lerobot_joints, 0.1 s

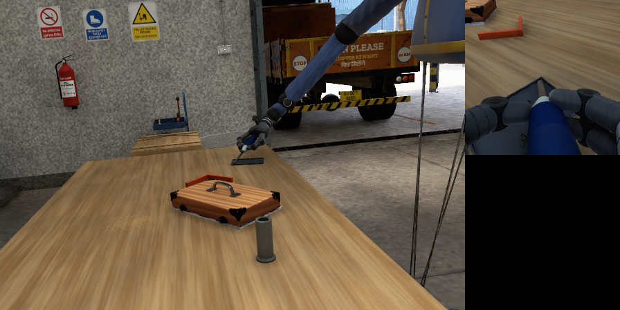R joints 50 62 -96 66 5 42 155, 794 -539 816, 50 72 -48, 79 -61 -9, 17, tips 0 -21 157, 15 16 159, -15 22 159. Torso joints 905. Base. Camera 543 1303 1222, 16 -96 -23, -99 -15 -8
{"j1.pos": 49.6, "j2.pos": 62.4, "j3.pos": -96.3, "j4.pos": 65.6, "j5.pos": 4.9, "j6.pos": 42.3, "j7.pos": 154.7, "grip.pos": 11, "thumb_x.pos": 0.0, "thumb_y.pos": -20.7, "thumb_z.pos": 156.9, "index_x.pos": 15.2, "index_y.pos": 15.5, "index_z.pos": 158.7, "middle_x.pos": -15.2, "middle_y.pos": 22.0, "middle_z.pos": 159.1, "t1.pos": 905.1, "forward.pos": 0.0, "left.pos": 0.0, "turn_left.pos": 0.0}

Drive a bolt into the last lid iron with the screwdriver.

{"j1.pos": 49.3, "j2.pos": 62.4, "j3.pos": -95.1, "j4.pos": 65.7, "j5.pos": 3.3, "j6.pos": 42.4, "j7.pos": 158.1, "grip.pos": 2, "thumb_x.pos": 0.0, "thumb_y.pos": -8.3, "thumb_z.pos": 151.0, "index_x.pos": 15.2, "index_y.pos": 10.2, "index_z.pos": 156.4, "middle_x.pos": -15.2, "middle_y.pos": 4.1, "middle_z.pos": 149.4, "t1.pos": 905.2, "forward.pos": 0.0, "left.pos": 0.0, "turn_left.pos": 0.0}
